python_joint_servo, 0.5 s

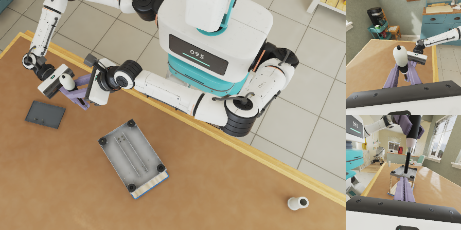R joints 70 82 -96 85 -1 75 -115, 424 -297 198, 17 98 -12, 98 -17 0, 2. L joints 117 -5 -94 84 -85 38 29, 427 -294 348, 28 -73 -62, -94 -34 -1, 29. Torso joints 316. Base. Camera 624 176 1220, -30 -16 -94, -49 87 0
right.servo_j([1.226, 1.434, -1.667, 1.487, -0.020, 1.311, -2.000])
right.gripper.move(0.002)
left.servo_j([2.040, -0.086, -1.648, 1.469, -1.490, 0.671, 0.503])
left.gripper.move(0.029)
torso.move(0.316)
base.move(0.000, 0.000, 0.000)

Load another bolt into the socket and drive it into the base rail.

right.servo_j([1.246, 1.443, -1.646, 1.477, -0.031, 1.332, -1.959])
right.gripper.move(0.000)
left.servo_j([2.041, -0.084, -1.647, 1.471, -1.491, 0.670, 0.505])
left.gripper.move(0.000)
